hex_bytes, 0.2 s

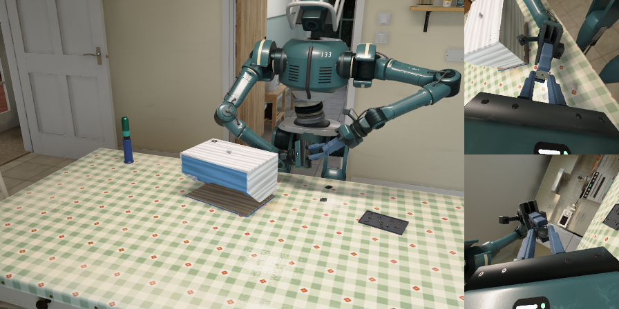R 350 570 1511, 70 -43 -57, -2 78 -62, 26. L 366 563 1498, -69 66 28, 68 47 57, 25. Base. Camera 757, 0 36 93, 100 0 0

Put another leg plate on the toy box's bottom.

800800800800800800C7D800800800800800800ACE800800800
